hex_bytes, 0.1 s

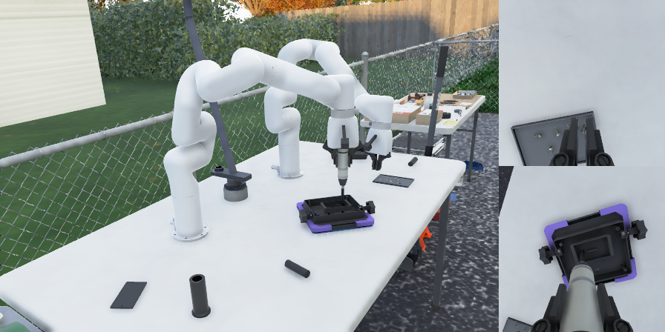R 286 454 1336, 1 100 -1, -99 1 14, 33. L 495 589 1644, -11 99 -11, -69 0 72, 8. Camera 677, -2 32 95, 100 7 0

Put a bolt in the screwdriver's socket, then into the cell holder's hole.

800800800800800800FF96FE76B82880776281EE65
